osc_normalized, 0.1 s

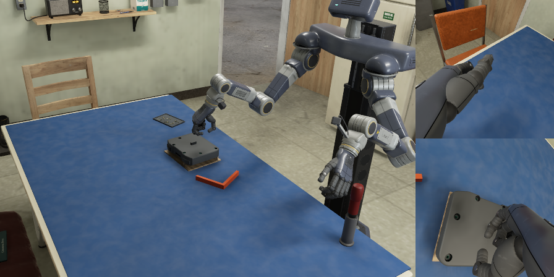R 624 -194 887, -29 -3 -96, 91 -32 -26, 9, tips 18 30 106, 18 64 108, 7 43 74, -10 40 66, -21 39 59. L 606 454 989, 53 -41 -74, -46 -87 16, 0, tips 65 -95 80, 23 -81 104, 5 -84 111, -13 -78 106, -32 -68 91. Base. Camera 1500 1257 1728, -46 -76 -45, -86 51 2

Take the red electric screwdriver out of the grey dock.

[0.000, 0.000, 0.000, 0.000, 0.000, 0.000, 0.80, 0.000, 0.000, 0.000, 0.000, 0.000, 0.000, 0.000, 0.000, 0.000, 0.000, 0.000, 0.000, 0.000, 0.000, 0.000, -0.025, 0.079, 0.016, -0.032, -0.107, -0.038, 1.00, 0.000, 0.000, 0.000, 0.000, 0.000, 0.000, 0.000, 0.000, 0.000, 0.000, 0.000, 0.000, 0.000, 0.000, 0.000, 0.000, 0.000, 0.000]
